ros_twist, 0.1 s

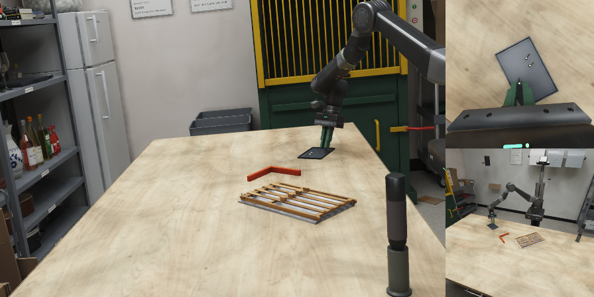R 456 -501 791, 26 23 -94, 66 -75 0, 11. Base. Camera 612 1558 1312, 11 -97 -24, -99 -9 -11

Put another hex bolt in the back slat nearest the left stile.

twist: {linear: {x: 0.000, y: 0.010, z: -0.042}, angular: {x: 0.00, y: 0.06, z: 0.07}}
gripper: {position: 0.011}
cmd_vel: {linear: {x: 0.000, y: 0.000}, angular: {z: 0.00}}
